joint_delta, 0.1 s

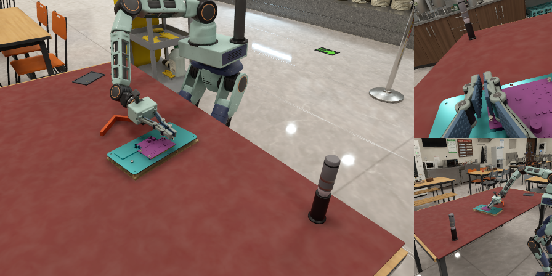R joints 18 77 33 84 61 53 32, 568 313 68, 3 97 -23, 100 -3 0, 6. Torso joints 331. Base. Camera 1185 1017 671, -63 -54 -56, -65 76 -1

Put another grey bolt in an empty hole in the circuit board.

R499506499498500497496494
